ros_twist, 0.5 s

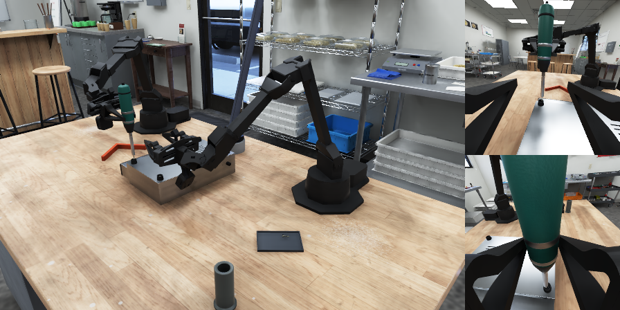R 419 -40 234, -10 94 -32, 99 11 -1, 37. L 410 93 191, 9 -99 7, -100 -9 0, 66. Camera 943 953 587, -64 -65 -41, -71 71 -2

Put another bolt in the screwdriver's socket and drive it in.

right_twist: {linear: {x: 0.008, y: -0.001, z: -0.007}, angular: {x: 0.00, y: 0.00, z: -0.01}}
right_gripper: {position: 0.027}
left_twist: {linear: {x: 0.001, y: -0.001, z: 0.001}, angular: {x: 0.00, y: 0.00, z: 0.00}}
left_gripper: {position: 0.066}
